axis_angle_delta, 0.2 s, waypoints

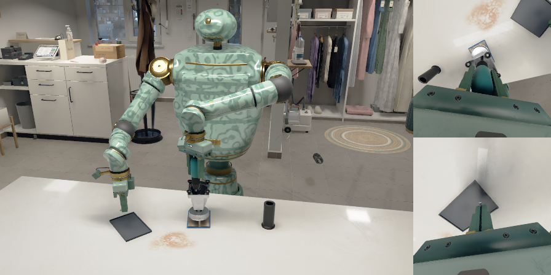R 516 -261 51, 0 4 -100, -95 -33 -1, 2. L 478 -5 195, 0 0 -100, -49 -87 0, 34. Base. Camera 1554 244 735, -92 -18 -35, -19 98 0

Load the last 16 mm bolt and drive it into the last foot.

right position: -1.2 0.8 1.0; rotation: 0.37 0.11 -0.92 13.1; gripper: 0.0
left position: 0.0 0.0 -0.4; rotation: -0.88 0.46 -0.07 0.3; gripper: 2.4
base: 0.0 0.0 0.0
